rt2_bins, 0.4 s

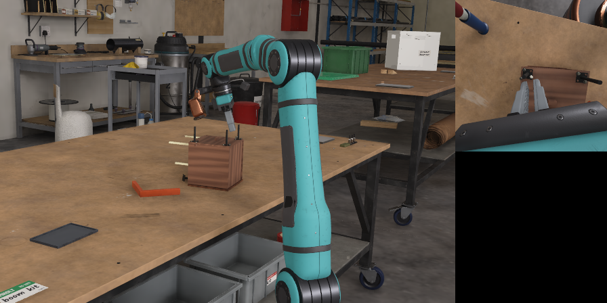R 563 -429 196, -24 -14 -96, -46 89 -1, 11. Base. Camera -501 1337 555, 51 -83 -21, -85 -53 3

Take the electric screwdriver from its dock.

0 126 125 136 127 124 119 137 128 128 128
